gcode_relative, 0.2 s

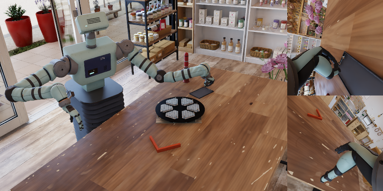R 454 -319 149, 1 0 -100, 98 17 1, 81, tips 13 -11 103, 18 87 105, 3 89 105. L 462 647 42, -38 -1 -92, -10 -99 5, 0, tips 15 -34 90, 16 -45 91, 6 -37 57. Base. Camera 1752 -718 1007, -74 47 -48, 57 82 -7

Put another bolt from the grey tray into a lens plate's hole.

T2 G91 G1 X-0.2 Y-0.6 Z1.6 A0.1 B2.0 C-3.6 S0.1
